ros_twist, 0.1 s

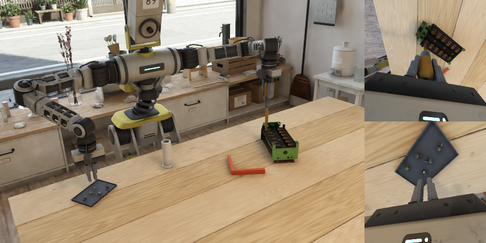R 322 -373 50, -4 0 -100, -2 -100 0, 11. L 405 402 240, 0 0 -100, 99 -10 0, 30. Base. Camera 1512 -602 760, -81 43 -40, 48 87 -5

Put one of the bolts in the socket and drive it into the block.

right_twist: {linear: {x: 0.000, y: 0.000, z: 0.000}, angular: {x: 0.00, y: 0.00, z: 0.00}}
right_gripper: {position: 0.011}
left_twist: {linear: {x: 0.000, y: 0.000, z: -0.007}, angular: {x: 0.00, y: 0.00, z: 0.00}}
left_gripper: {position: 0.020}
cmd_vel: {linear: {x: 0.000, y: 0.000}, angular: {z: 0.00}}
